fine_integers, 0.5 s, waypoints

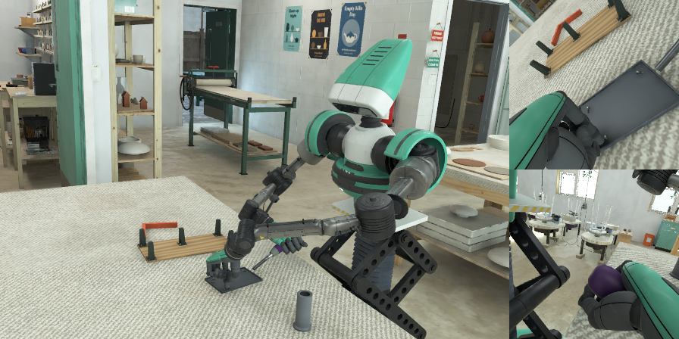R 269 -27 37, -54 27 -80, -8 93 37, 0, tips 35 63 103, 19 35 71, 5 36 68, -9 33 63, -22 32 60. L 573 42 18, 0 1 -100, -16 99 1, 0, tips 21 -44 81, 18 -47 124, 6 -43 74, -10 -40 66, -22 -39 60. Base. Camera 1116 1149 686, -47 -85 -25, -88 47 5
26875,-2705,3688,2393,-25459,-4533,0,3538,6262,10333,1934,3530,7134,521,3626,6825,-926,3267,6277,-2225,3162,5964,57322,4177,1781,-2535,31288,129,0,2061,-4388,8053,1752,-4651,12410,570,-4350,7393,-956,-3986,6598,-2218,-3924,5979,0,0,0

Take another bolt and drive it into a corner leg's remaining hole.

26935,-2751,3747,2272,-25521,-4500,0,3425,6494,10222,2097,4526,5442,566,4524,5628,-1053,4379,5497,-2195,4200,4894,56604,4110,1781,-2303,31355,136,0,2058,-4401,8060,1737,-4835,12440,664,-4315,7346,-958,-3985,6607,-2218,-3919,5981,-6,65,-1
